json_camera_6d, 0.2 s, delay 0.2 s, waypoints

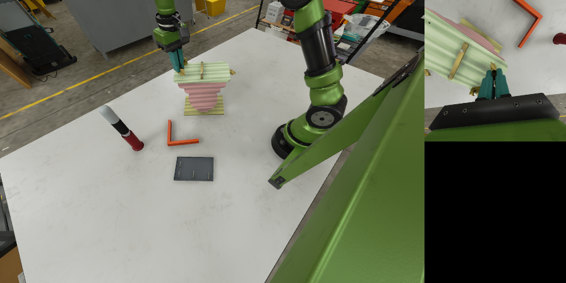R -125 -278 525, 0 51 86, -69 62 -37, 9. Camera 1291, 0 -51 -86
{"arm": {"position": [-0.125, -0.278, 0.525], "rotation": [0.727, 0.591, -0.351, -0.687, 0.623, -0.374], "gripper": 0.009}}

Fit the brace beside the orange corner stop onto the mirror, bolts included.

{"arm": {"position": [-0.125, -0.274, 0.531], "rotation": [0.727, 0.591, -0.349, -0.687, 0.624, -0.373], "gripper": 0.007}}
